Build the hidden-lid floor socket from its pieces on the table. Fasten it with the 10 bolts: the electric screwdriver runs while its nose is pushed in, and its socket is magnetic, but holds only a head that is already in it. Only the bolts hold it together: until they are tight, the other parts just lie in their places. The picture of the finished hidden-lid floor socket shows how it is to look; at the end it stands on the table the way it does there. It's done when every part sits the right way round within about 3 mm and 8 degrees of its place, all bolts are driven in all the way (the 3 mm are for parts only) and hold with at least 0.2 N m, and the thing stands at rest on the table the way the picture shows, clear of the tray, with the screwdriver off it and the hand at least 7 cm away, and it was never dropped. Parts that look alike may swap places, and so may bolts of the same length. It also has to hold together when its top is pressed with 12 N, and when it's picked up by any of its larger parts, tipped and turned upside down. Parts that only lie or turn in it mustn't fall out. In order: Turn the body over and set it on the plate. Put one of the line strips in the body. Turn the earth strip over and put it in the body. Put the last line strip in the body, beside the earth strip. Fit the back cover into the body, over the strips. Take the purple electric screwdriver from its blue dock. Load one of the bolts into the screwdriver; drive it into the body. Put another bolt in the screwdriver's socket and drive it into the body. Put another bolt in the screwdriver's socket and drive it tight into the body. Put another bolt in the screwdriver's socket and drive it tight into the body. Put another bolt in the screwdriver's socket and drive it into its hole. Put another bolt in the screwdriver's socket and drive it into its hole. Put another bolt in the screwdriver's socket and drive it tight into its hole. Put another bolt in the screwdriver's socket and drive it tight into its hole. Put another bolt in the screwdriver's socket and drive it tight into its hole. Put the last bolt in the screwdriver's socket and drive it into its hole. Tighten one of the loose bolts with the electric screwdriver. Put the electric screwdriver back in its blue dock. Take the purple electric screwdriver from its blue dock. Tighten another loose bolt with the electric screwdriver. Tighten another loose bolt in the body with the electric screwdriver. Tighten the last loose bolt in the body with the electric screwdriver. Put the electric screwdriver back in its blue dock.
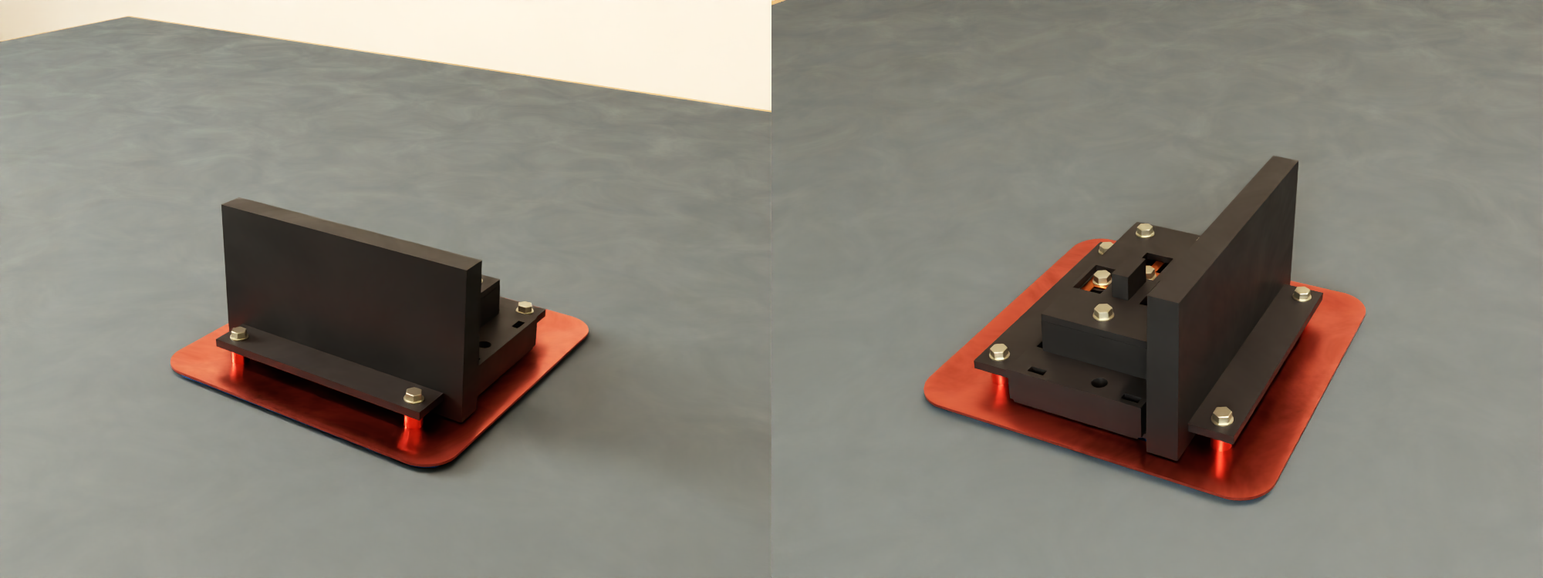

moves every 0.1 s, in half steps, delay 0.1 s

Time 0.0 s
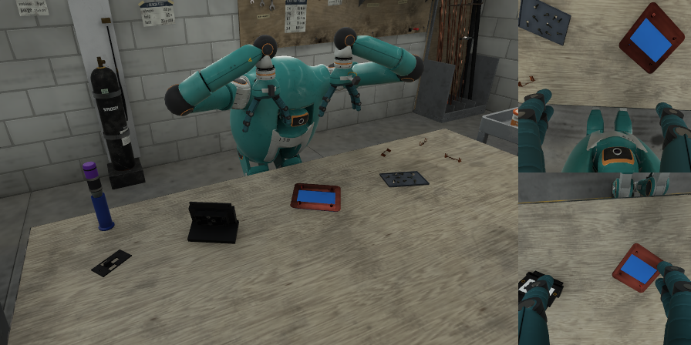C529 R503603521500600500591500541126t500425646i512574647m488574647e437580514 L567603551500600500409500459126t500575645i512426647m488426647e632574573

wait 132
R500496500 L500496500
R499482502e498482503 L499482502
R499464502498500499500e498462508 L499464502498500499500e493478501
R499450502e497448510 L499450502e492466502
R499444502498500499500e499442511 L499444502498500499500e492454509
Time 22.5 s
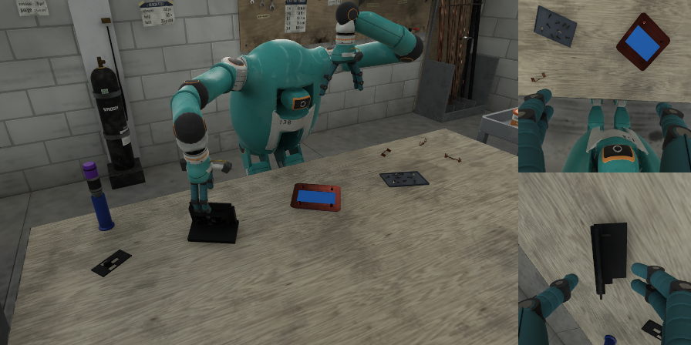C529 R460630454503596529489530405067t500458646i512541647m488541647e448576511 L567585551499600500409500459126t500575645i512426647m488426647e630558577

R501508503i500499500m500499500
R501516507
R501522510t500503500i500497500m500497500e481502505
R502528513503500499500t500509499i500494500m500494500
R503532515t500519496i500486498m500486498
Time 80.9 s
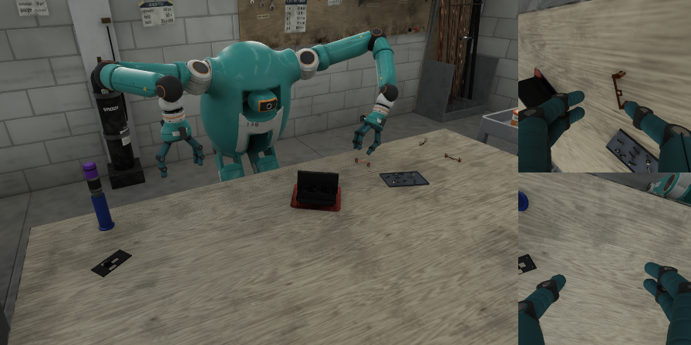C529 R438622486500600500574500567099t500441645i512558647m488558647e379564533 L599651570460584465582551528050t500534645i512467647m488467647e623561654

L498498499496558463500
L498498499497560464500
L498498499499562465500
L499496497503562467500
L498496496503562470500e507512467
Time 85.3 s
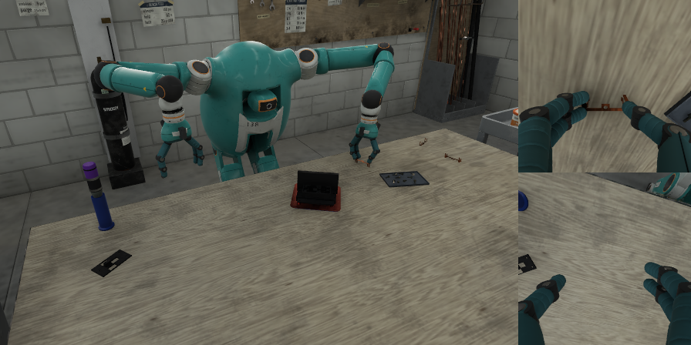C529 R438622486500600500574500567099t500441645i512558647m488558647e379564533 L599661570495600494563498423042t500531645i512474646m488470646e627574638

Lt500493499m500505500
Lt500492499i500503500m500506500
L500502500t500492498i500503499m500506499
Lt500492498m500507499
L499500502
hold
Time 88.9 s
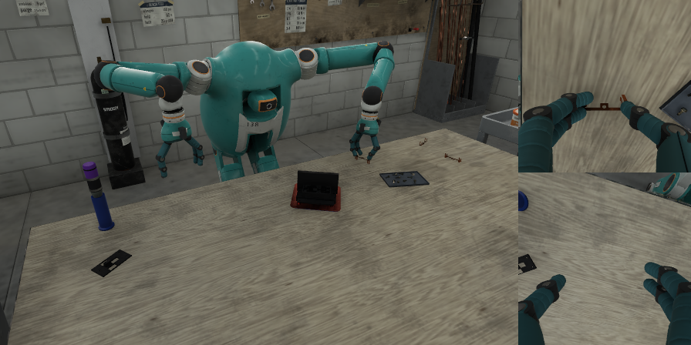C529 R438622486500600500574500567099t500441645i512558647m488558647e379564533 L599657570495600494563499422038t500529645i512478645m488469647e627572639

L498482496500504500500
L493468489501516498500
L484454479501530498500e499488481
L472450468501546498500
L465452460500556496500
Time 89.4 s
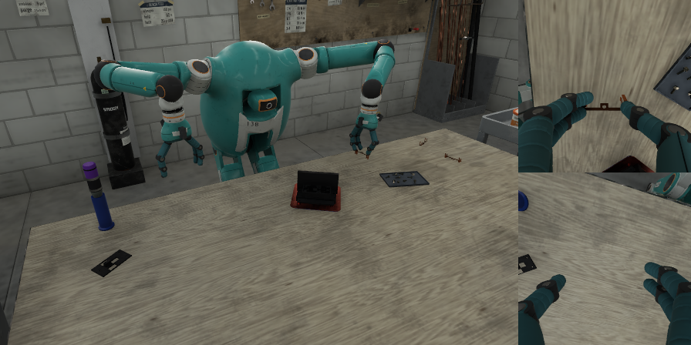C529 R438622486500600499574500567100t500441645i512558647m488558647e379563533 L595647565495600495544498410038t500529645i512478645m488469647e626570635

L457464450502564497500
L454474444502566497500
L447484443502568497500e488516415
L444488441499570497500
L441492441501570498500
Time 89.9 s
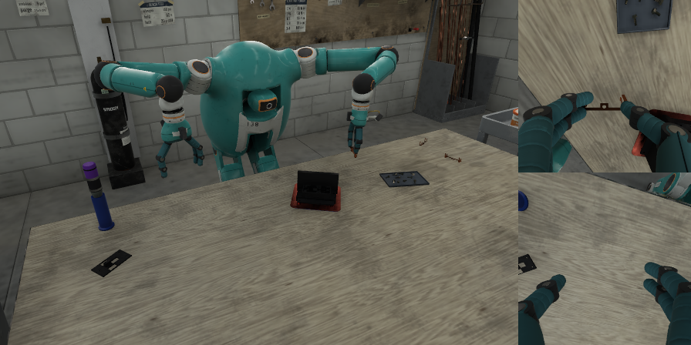C529 R438623486500600500574500567099t500441645i512558647m488558647e379564533 L582640550497600499481499402038t500529645i512478645m488469647e624575613

L442492440501570498500
L443496438501570498500
L444494436503570499500
L442494435503570499500
L442494433503572499500
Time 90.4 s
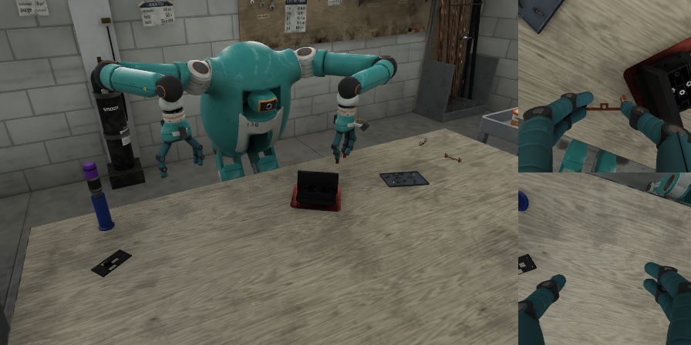C529 R438622486500600500574500567099t500441645i512558647m488558647e379564533 L566638533498600503424501436038t500529645i512478645m488469647e613579589

L442492435502572501500
L442488435502570501500
L446490437502570501500
L447496440503570502500
L456508452503560502500
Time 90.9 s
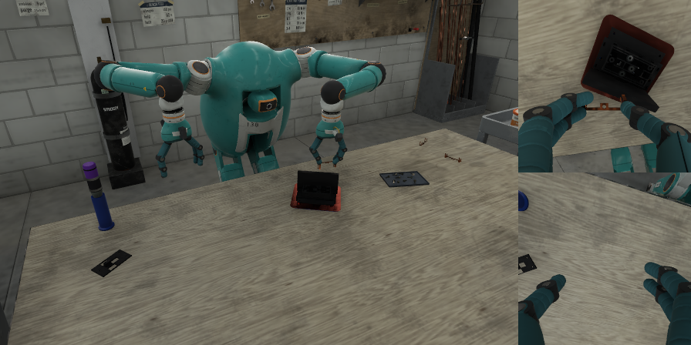C529 R438622486500600500574500567099t500441645i512558647m488558647e379564533 L550636515500600507400501498038t500529645i512478645m488469647e595579571

L467516465501548503500
L482522478501534503500
L494524490499518502500
L499518497500508500500
L500508500500502500500
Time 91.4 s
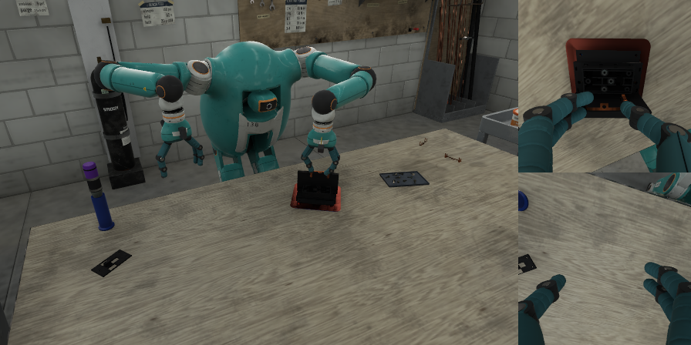C529 R438622486500600500574500567099t500441645i512558647m488558647e379564533 L546641510501600508403499524038t500529645i512478645m488469647e589582566

hold
L502500501
hold
hold
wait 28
L500504500499500497500
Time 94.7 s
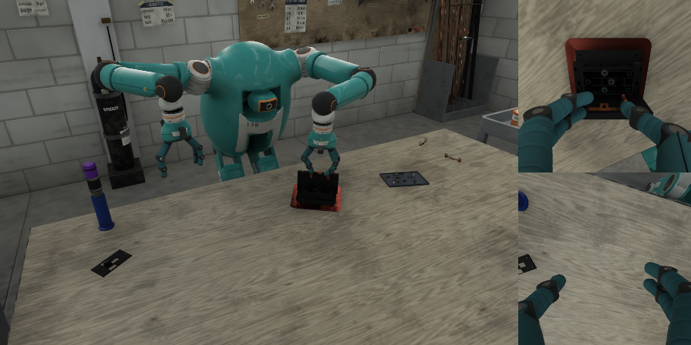C529 R438622486500600500574500567099t500441645i512558647m488558647e379564533 L546642510501600508403499525038t500529645i512478645m488469647e589582566

L499508502498500495500
L497512501497500494500
L496516500497500494500
L497524501
L498528499
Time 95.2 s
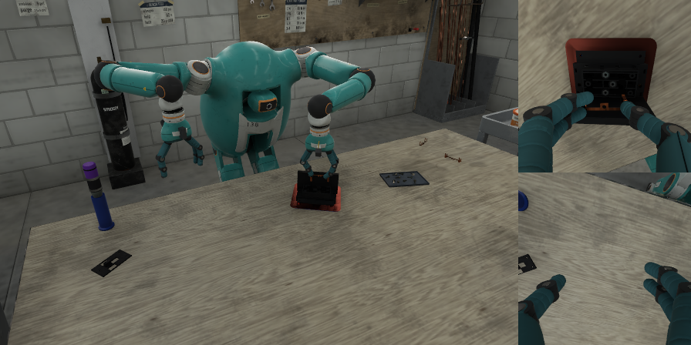C529 R438622486500600500574500567099t500441645i512558647m488558647e379564533 L545646510506600506403504525038t500529645i512478645m488469647e588584566

L501528498
L501522498
hold
hold
hold
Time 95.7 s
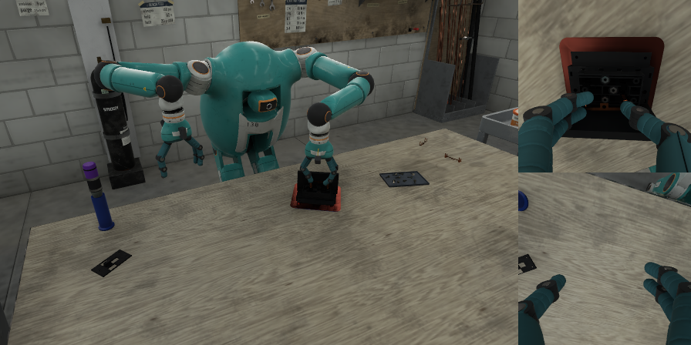C529 R438622486500600500574500567099t500441645i512558647m488558647e379564533 L546650510506600506403504525038t500529645i512478645m488469647e587586565

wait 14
L499500502501500498500
hold
L500500500503500499500
hold
hold
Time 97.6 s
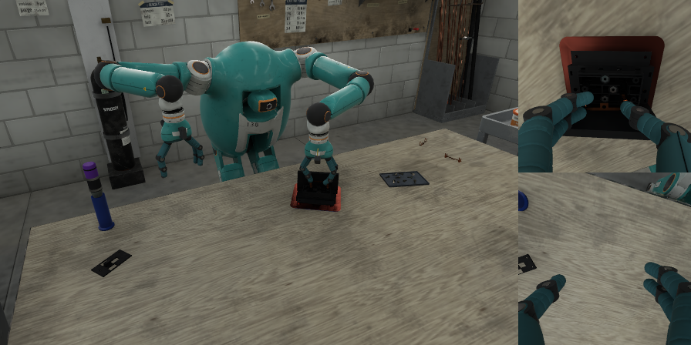C529 R438622486500600500574500567099t500441645i512558647m488558647e379564533 L545650510506600507403504525038t500529645i512478645m488469647e587586565

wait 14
L499502502
L499504502
L501508503
L499508502
L500508500
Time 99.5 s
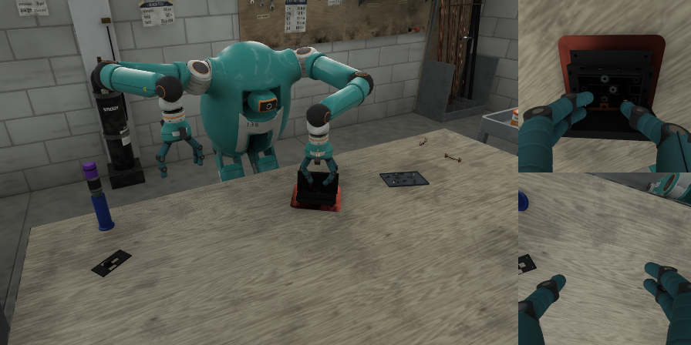C529 R438622486500600500574500567099t500441645i512558647m488558647e379564533 L545651510507600507403505525038t500529645i512478645m488469647e587586565

L498508499
L498510499
L500510500
L502510501
hold
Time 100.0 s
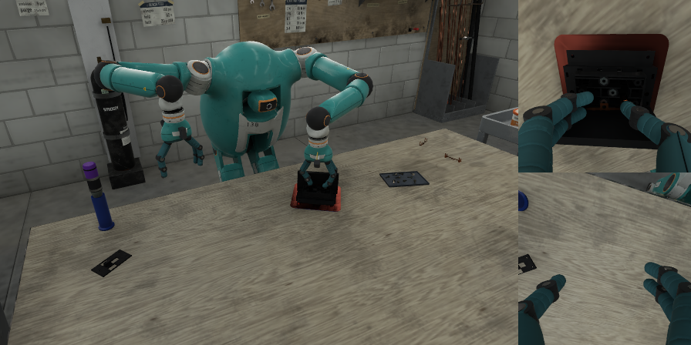C529 R438622486500600500574500567099t500441645i512558647m488558647e379564533 L545654510507600507403505525038t500529645i512478645m488469647e586588565

hold
hold
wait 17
L499500497499500502500
L499502497501500503500
L501502498
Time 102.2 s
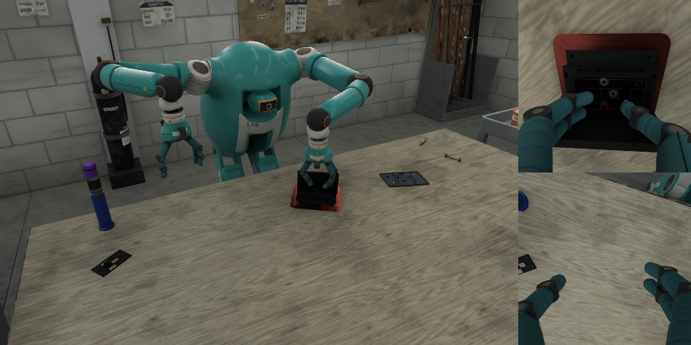C529 R438622486500600500574500567099t500441645i512558647m488558647e379564533 L545654510506600507403504525038t500529645i512478645m488469647e587588565

hold
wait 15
Lt500489497i500503499m500511498
L500502500t500482494i500508497m500516496
L500504500t500481494i500509498m500517496
Lt500483495i500506499m500517496
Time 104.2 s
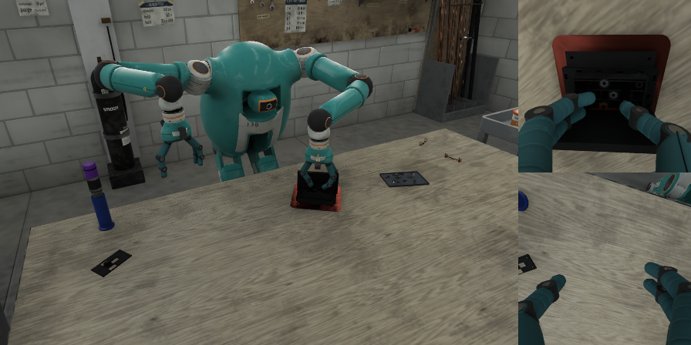C529 R438622486500600500574500567099t500441645i512558647m488558647e379564533 L545655510505600508403503525034t500526644i512484643m488467647e586588565

L501502498t500486496i500501500m500517496
Lt500490497i500497501m500515497
Lt500492497i500496501m500514497
L501502498t500498499i500491502m500509498
L504502498t500506501i500485503m500503499
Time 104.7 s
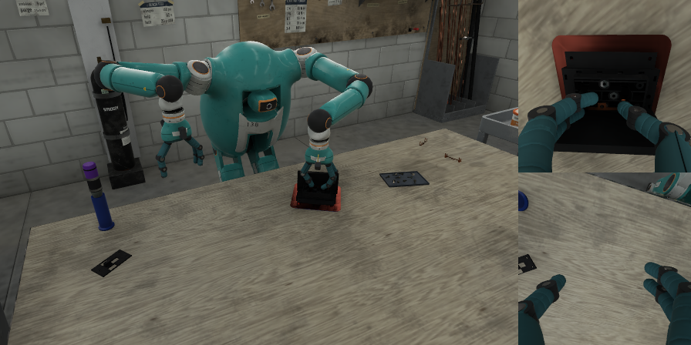C529 R438622486500600500574500567099t500441645i512558647m488558647e379564533 L546655510505600508403503525033t500525644i512483644m488467647e586589565

Lt500510501i500484502m500499499
L500500500t500510502i500488502m500498500
L499498502t500510501
L500494500
L499490497
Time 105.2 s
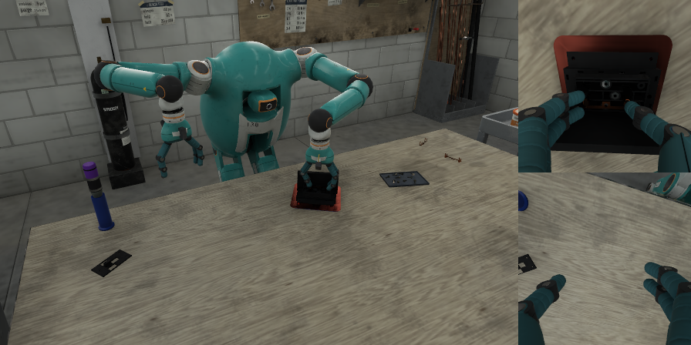C529 R438622486500600500574500567099t500441645i512558647m488558647e379564533 L546655510505600508403503525052t500536646i512467647m488466647e587588565

L499488497t500499500
L500490500
L499490502
hold
L500498500t500499500
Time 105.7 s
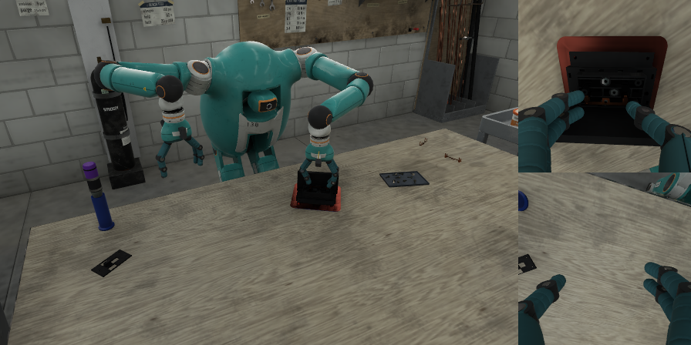C529 R438622486500600500574500567099t500441645i512558647m488558647e379564533 L546652510505600508403503525053t500536645i512466647m488466647e587587565

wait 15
Lt500504500i500496500m500496500
L500494500t500512500i500487500m500488500
L500486500t500516500i500484500m500484500
L500474500
L500464500
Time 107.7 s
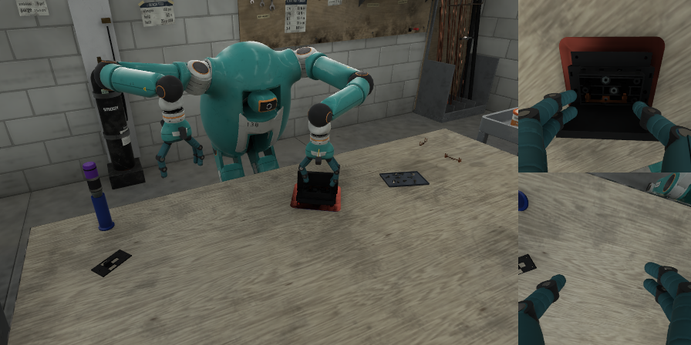C529 R438622486500600500574500567099t500441645i512558647m488558647e379564533 L546650510505600508403503525076t500547646i512455647m488454647e587586565

L502456504
L504454509
L507462520
L507476529
L506492533e525488517
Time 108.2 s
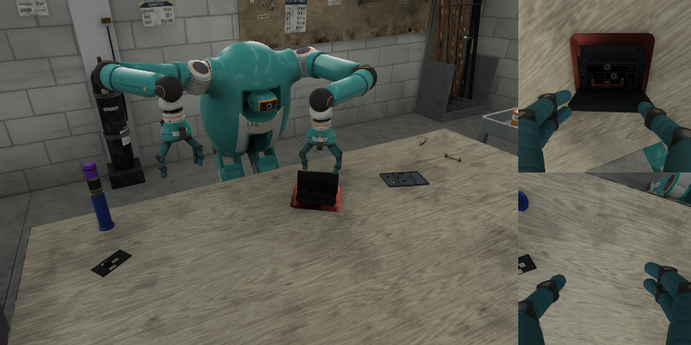C529 R438622486500600500574500567099t500441645i512558647m488558647e379564533 L547638514505600507403503525084t500552646i512450647m488450647e591580567

L505502532
L502506524
L503508515
L502504508
hold
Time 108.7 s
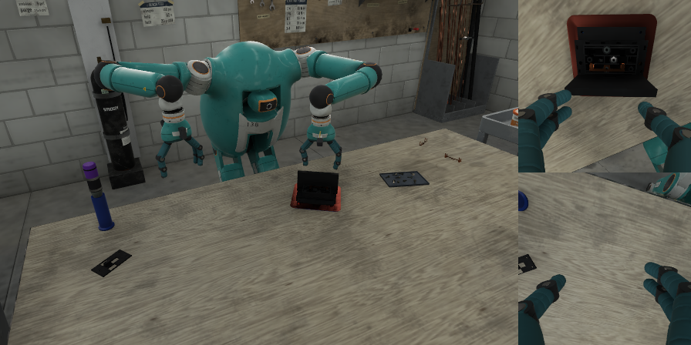C529 R438622486500600500574500567099t500441645i512558647m488558647e379564533 L548639519505600507403503525084t500552646i512450647m488450647e595579570

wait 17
Lt500502500i500498500m500498500
L495500497497500501500t500510500i500489500m500490500
L487500495t500518500i500481500m500482500
L475500491495500502500t500521500i500478500m500479500
L462500486491498504500i500485499
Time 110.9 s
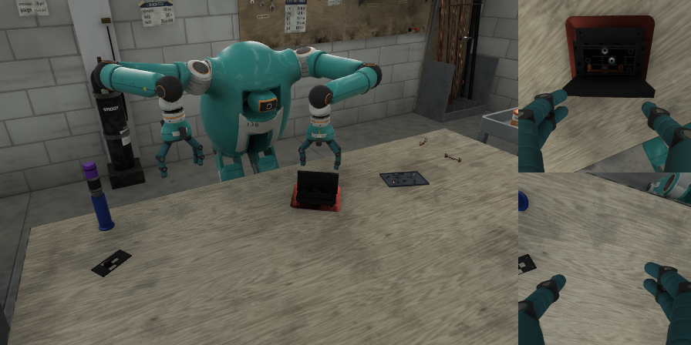C529 R438622486500600500574500567099t500441645i512558647m488558647e379564533 L546639519505600506403503525101t500560646i512441647m488442647e594580570

L452502484490498506500
L444504485487498507500m500498500
L447516484485498506500
L454530488487498507500
L464542491490498506500
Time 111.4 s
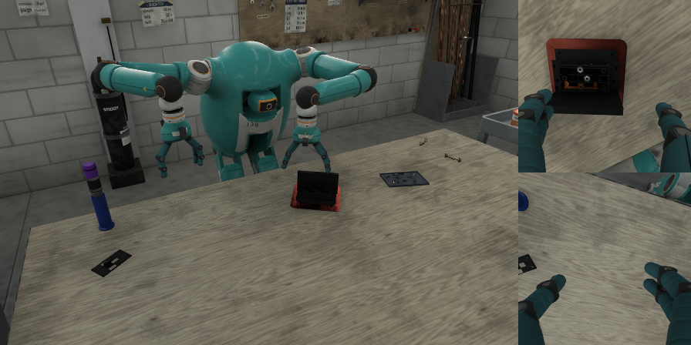C529 R438622486500600500574500567099t500441645i512558647m488558647e379564533 L534641515501600496403502523126t500575646i512426647m488426647e589581566

L474544492491498504500
L484540496494498503500
L493530501496498502500
L497518501
L502510501
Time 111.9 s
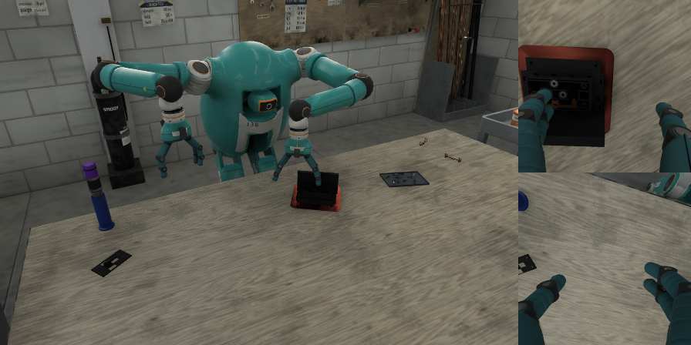C529 R438622486500600500574500567099t500441645i512558647m488558647e379564533 L527651513497599489402499521126t500575646i512426647m488426647e587588565

L503504499
hold
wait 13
L500502500
L500504500
L500506500
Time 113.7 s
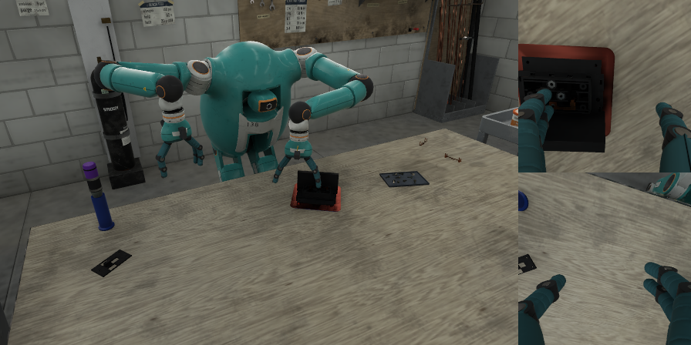C529 R438622486500600500574500567099t500441645i512558647m488558647e379564533 L527653513497599489402499521126t500575646i512426647m488426647e587589566

L501506498
L501508498498500499500
L500508500
L500506500
hold
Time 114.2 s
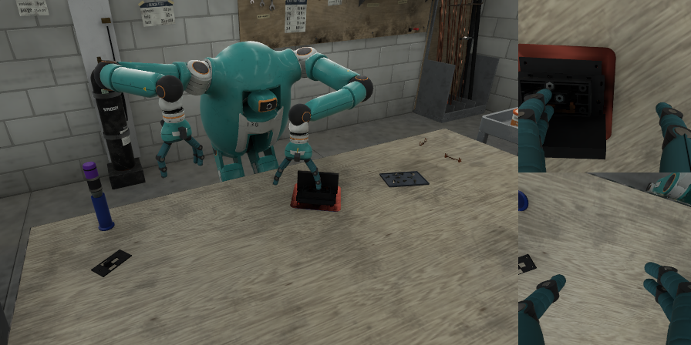C529 R438622486500600500574500567099t500441645i512558647m488558647e379564533 L527655513497599488402500521126t500575646i512426647m488426647e587590566

L501504498
L500506500
L499506502
L500500500
hold
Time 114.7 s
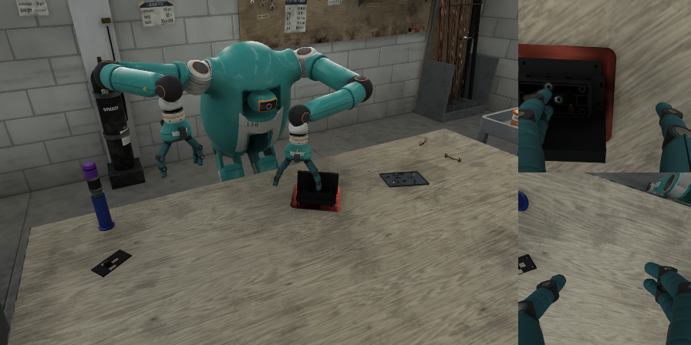C529 R438622486500600500574500567099t500441645i512558647m488558647e379564533 L527655512498599488402500521126t500575646i512426647m488425646e587590566

hold
Lm500501500
hold
L500500500m500501500
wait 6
L502500501
L501500503
hold
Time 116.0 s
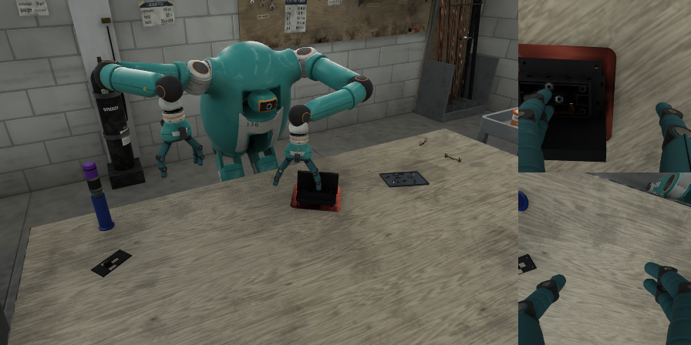C529 R438622486500600500574500567099t500441645i512558647m488558647e379564533 L528655512498599488402500521126t500575646i512426647m488426647e587590566

hold
hold
L502498501
L502496501
L502494501
L500492500
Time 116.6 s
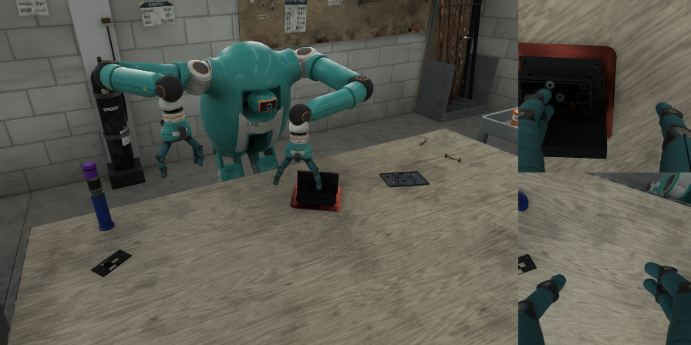C529 R438622486500600500574500567099t500441645i512558647m488558647e379564533 L528655513497599488402500521126t500575646i512426647m488426647e587590566

L500488500
L498486499
hold
hold
hold
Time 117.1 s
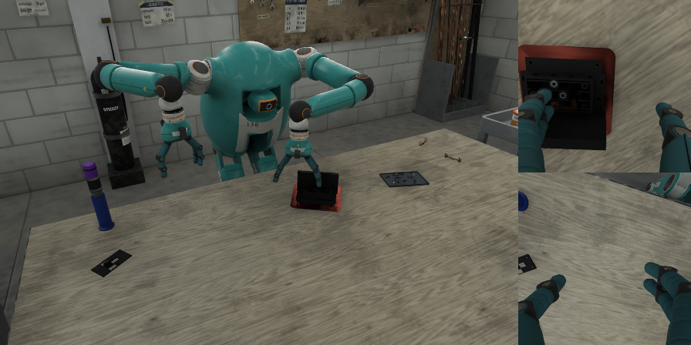C529 R438622486500600500574500567099t500441645i512558647m488558647e379564533 L528652513497599488402500521126t500575646i512426647m488426647e587588566

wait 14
Lt500498500i500502500m500502500
L502494501t500490500i500510500m500510500
L502488501t500488500i500512500m500512500
L505476503t500489500i500511500m500511500
L511462504t500492500i500511500m500511500
L519454506t500494500i500511500m500511500
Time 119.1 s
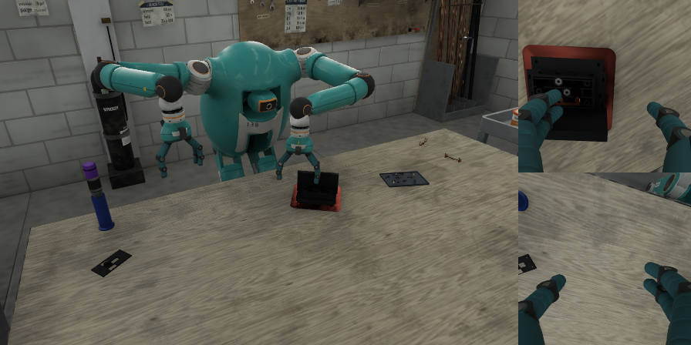C529 R438622486500600500574500567099t500441645i512558647m488558647e379564533 L529647513497599488402500521104t500561646i512440647m488441647e589586567

L527454509t500495500i500504500m500504500
L540462514t500494500i500504500m500504500
L552476518t500495500i500500499m500500499
L556490518t500494501i500509500m500509500
L552502518t500480500i500520499m500520499
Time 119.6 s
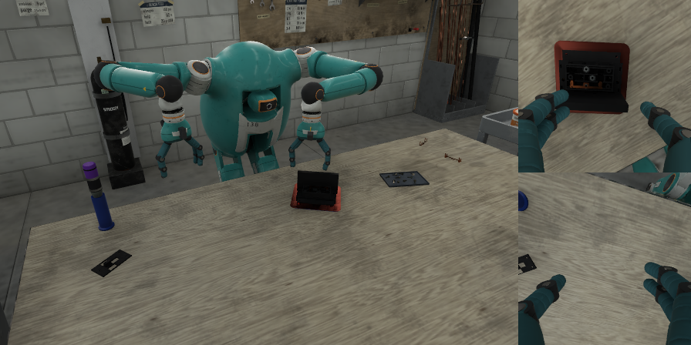C529 R438622486500600500574500567099t500441645i512558647m488558647e379564533 L539638517497599488402500521090t500554646i512447647m488447647e596581571

L542506515t500466495i500530497m500530497
L530506508t500504499i500496500m500496500
L519502504t500514499
L508500502m500481501
L503498502
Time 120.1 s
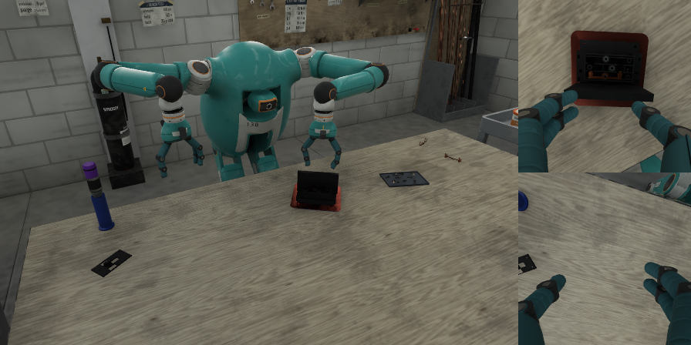C529 R438622486500600500574500567099t500441645i512558647m488558647e379564533 L548639520497599488402500521079t500549646i512453647m488453647e604581578

hold
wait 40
Lt500497500m500501500
L499492502500498500500t500494500i500503500m500503500
L501484503502496501500t500490500i500506500m500507500
L513480510501484503500t500486500i500510500m500510500
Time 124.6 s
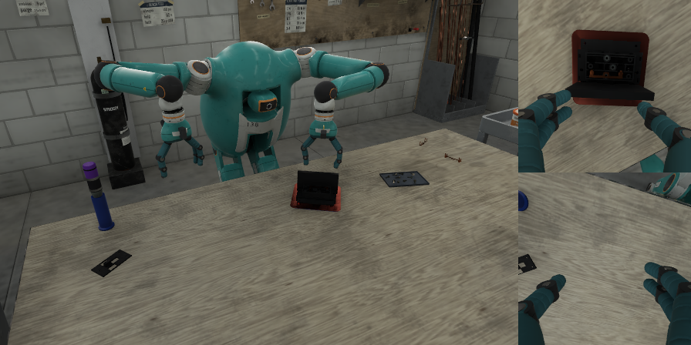C529 R438622486500600500574500567099t500441645i512558647m488558647e379564533 L548638520497599488402500520080t500548645i512451647m488451646e604580578

L529480521501472503500t500503500i500499500m500499500
L549488535502456505500i500497500
L566496546503444506500t500509500
L573500553503438506500
L575502554503434506500m500499500
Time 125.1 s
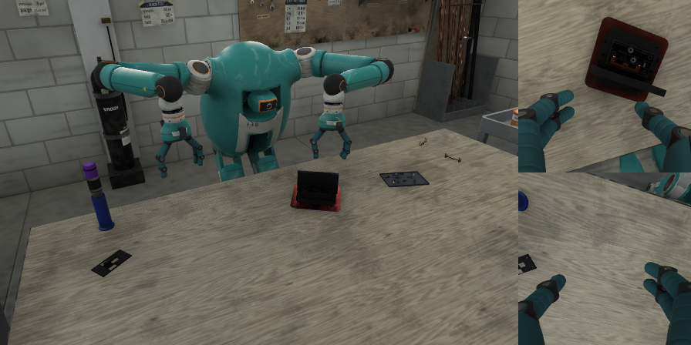C529 R438622486500600500574500567099t500441645i512558647m488558647e379564533 L558635527497599489401496488078t500548646i512453647m488453647e612578588

L575506558505432507500
L574510560505432507500e538484583
L577514562503432506500
L578516565504434505500
L579514563504434505500
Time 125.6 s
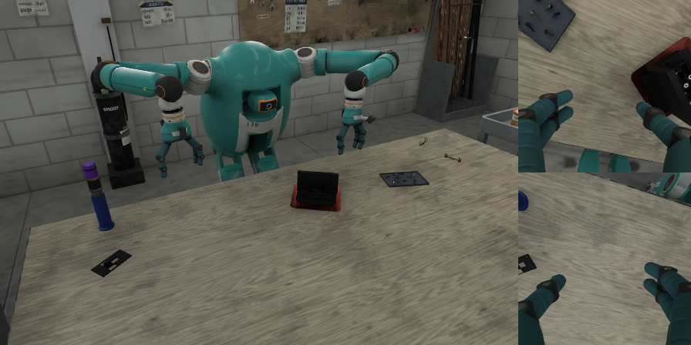C529 R438622486500600500574500567099t500441645i512558647m488558647e379564533 L579637544497599490429491430080t500549646i512452647m488452647e623575611

L579512559504432505500
L579512559504432505500
L578512560503434506500
L580508561504434505500
L579504559504434505500
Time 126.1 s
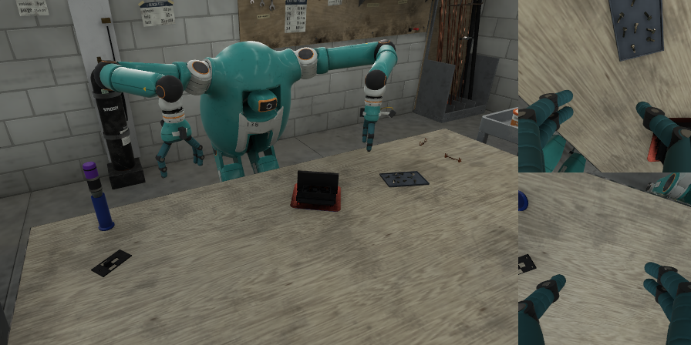C529 R438622486500600500574500567099t500441645i512558647m488558647e379564533 L601640561498600492486492401080t500549646i512452647m488452647e626569635

L582504558502432504500
L582504558502432504500
L580506557503434502500
L579508559503434502500
L578508558502434504500
